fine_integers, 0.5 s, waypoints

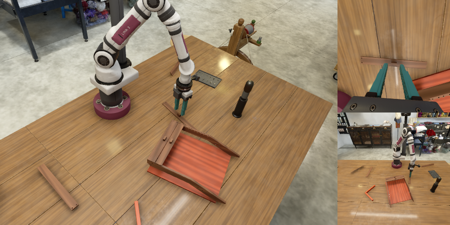R 265 179 43, 0 0 -100, 98 -18 0, 34. Camera 682 -484 829, -41 56 -72, 75 65 8
26492,17925,4257,-24080,-20159,42,3399

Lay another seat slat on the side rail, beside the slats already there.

26575,17944,1899,-24083,-20156,45,3399
